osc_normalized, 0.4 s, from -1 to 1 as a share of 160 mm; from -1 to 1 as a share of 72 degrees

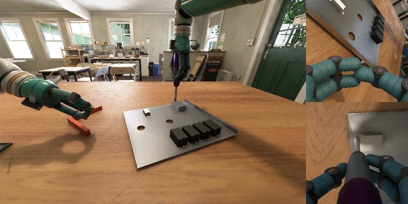R 666 -102 145, -1 4 -100, -94 -35 0, 19, tips 0 -19 145, 12 19 147, -12 17 146. L 459 169 87, 8 -86 -50, -58 -44 68, 0, tips 0 5 129, 12 -4 130, -12 -3 130. Base. Head 0 24. Camera 193 0 234, 91 0 -41, 0 -100 0

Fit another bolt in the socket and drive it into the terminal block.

[0.000, 0.000, 0.000, 0.000, 0.000, 0.000, 0.93, 0.000, 0.000, 0.000, 0.000, 0.000, 0.000, 0.000, 0.000, 0.000, 0.040, -0.154, 0.010, -0.107, -0.014, 0.000, 1.00, 0.000, 0.000, 0.000, 0.000, 0.000, 0.000, 0.000, 0.000, 0.000, 0.000, 0.000, 0.000, 0.000, 0.000]
